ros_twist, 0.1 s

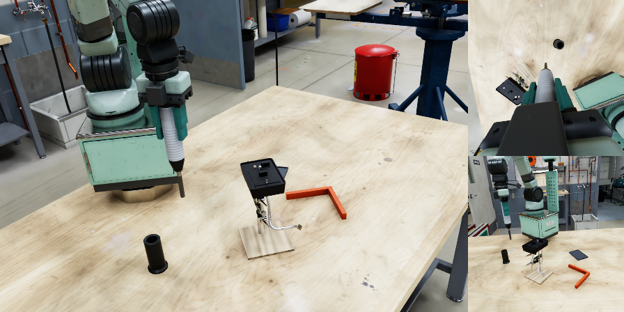R 360 163 343, 0 0 -100, -35 -94 0, 36. Camera 1174 269 727, -87 2 -49, 7 99 -9

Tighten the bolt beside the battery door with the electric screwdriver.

twist: {linear: {x: -0.049, y: 0.196, z: 0.105}, angular: {x: 0.00, y: 0.00, z: 0.00}}
gripper: {position: 0.000}
